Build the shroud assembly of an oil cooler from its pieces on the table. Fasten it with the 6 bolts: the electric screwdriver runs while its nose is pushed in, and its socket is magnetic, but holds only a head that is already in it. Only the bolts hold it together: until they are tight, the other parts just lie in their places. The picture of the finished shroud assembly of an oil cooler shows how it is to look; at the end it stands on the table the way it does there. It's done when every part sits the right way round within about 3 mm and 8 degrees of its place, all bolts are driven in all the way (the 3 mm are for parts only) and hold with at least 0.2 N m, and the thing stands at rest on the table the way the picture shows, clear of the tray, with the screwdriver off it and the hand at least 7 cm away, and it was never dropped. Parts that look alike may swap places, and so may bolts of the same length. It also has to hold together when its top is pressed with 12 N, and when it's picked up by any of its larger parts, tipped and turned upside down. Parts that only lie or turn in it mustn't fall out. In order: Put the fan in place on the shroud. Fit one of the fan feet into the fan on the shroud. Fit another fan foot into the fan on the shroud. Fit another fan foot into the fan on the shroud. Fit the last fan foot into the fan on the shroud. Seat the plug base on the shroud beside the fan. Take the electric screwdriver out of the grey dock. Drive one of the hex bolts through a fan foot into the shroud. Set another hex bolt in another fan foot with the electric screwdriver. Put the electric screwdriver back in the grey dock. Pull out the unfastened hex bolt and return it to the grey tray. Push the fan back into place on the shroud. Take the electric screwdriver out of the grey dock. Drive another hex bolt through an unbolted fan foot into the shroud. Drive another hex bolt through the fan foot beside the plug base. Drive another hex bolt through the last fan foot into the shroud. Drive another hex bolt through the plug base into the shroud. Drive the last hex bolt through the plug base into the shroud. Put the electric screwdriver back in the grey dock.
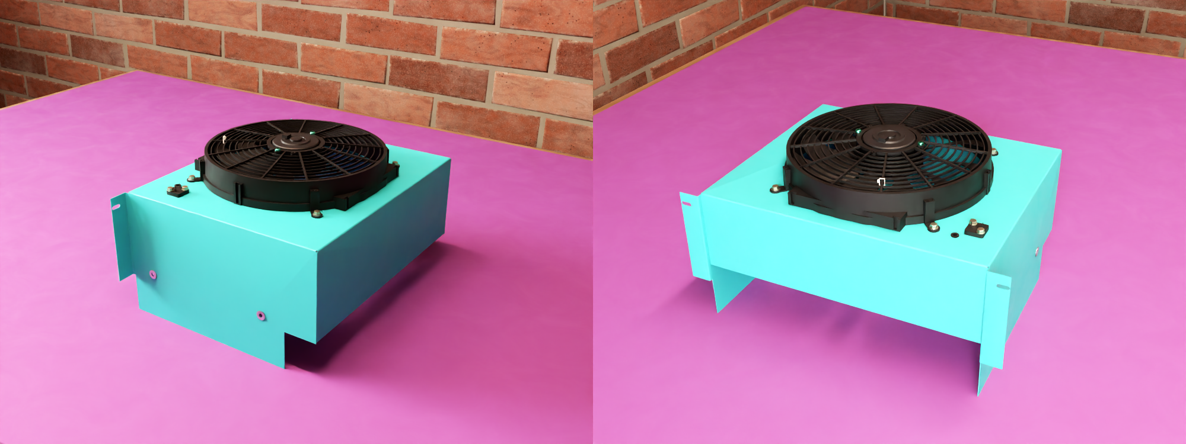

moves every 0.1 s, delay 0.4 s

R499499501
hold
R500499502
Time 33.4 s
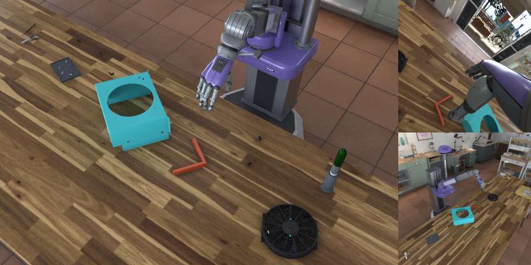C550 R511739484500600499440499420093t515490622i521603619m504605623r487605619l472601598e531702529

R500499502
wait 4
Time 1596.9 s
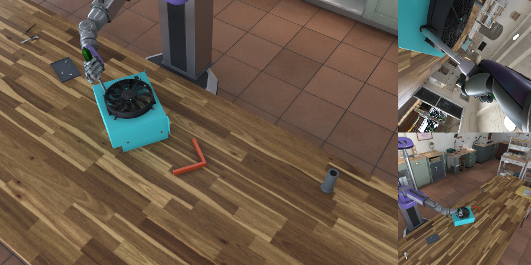C550 R391769537456521412589499455000t535565602i518532575m505529574r492526569l481529564e398753616

R500498503t499502498
R499497505
R498498505
R498498505t498502499
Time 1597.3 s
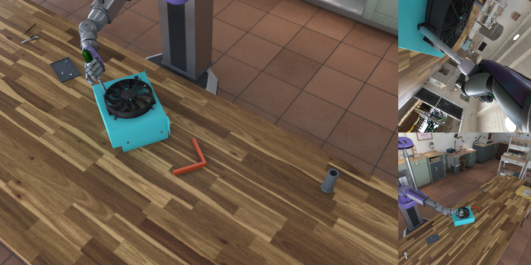C550 R392769536457521412590500456000t535564603i518532575m505529574r492526569l482529564e398752615

R498498506
Rt499502499
R500498501t500501500
R501498498
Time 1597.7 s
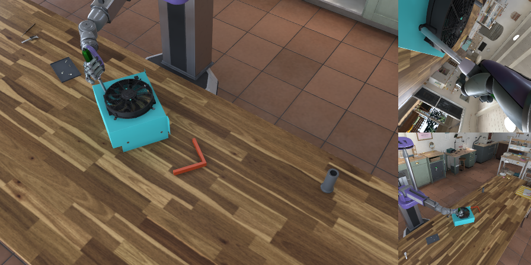C550 R391769537457521412590499455000t535565602i518532575m505529574r492526569l482529564e397752616

R502498497
R502498498
R502498498t499501499
hold
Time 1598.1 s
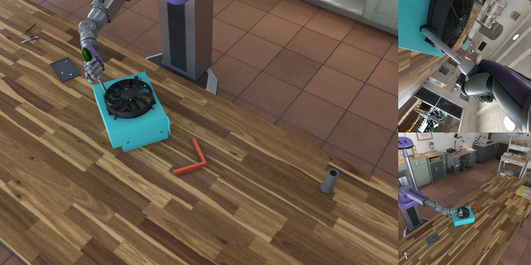C550 R391769537456521412589499455000t535565602i518532575m505529574r492526569l482529564e397753616

R499498502
R498498504t498502499
R498498505l502500493
R498498506t498503499
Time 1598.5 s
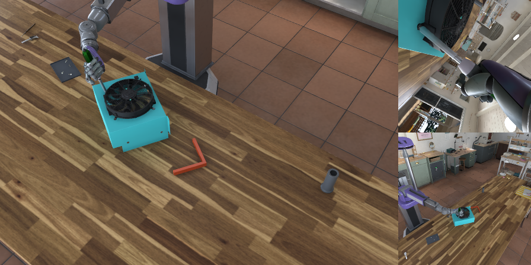C550 R392769536457521412590500456000t535564602i518532575m505529574r492526569l482529564e398752615

R499498506
R499497504
R500498501t500501499
R501498499
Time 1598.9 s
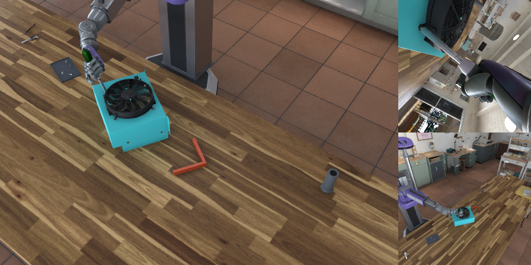C550 R391769537457521412590499455000t535565602i518532575m505529574r492526569l482529564e397752616

hold
R501498500t499501500
hold
hold
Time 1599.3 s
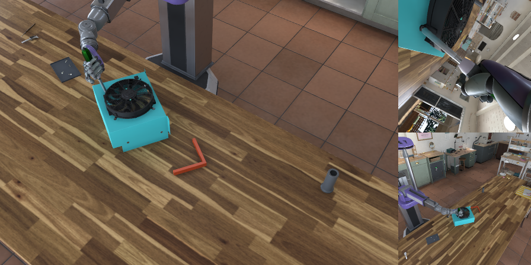C550 R391769537456521412589499455000t535565602i518532575m505529574r492526569l482529564e398752616

hold
Rt498502499
Rl502501494
hold
Rt498503498
